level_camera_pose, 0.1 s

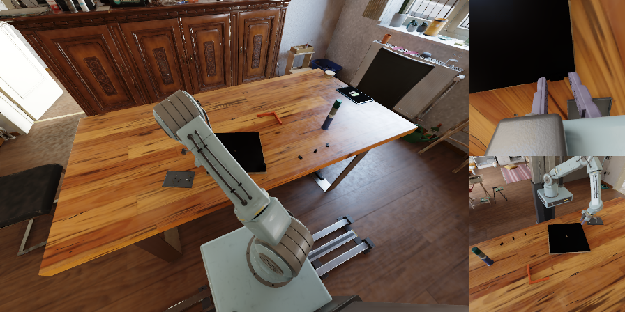R -137 685 540, 34 94 1, 4 0 -100, 32. Base. Camera 745, 0 77 64, 100 0 0
R466671385534594501504500400032 B500500500

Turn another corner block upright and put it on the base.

R474668385527596500499500400032
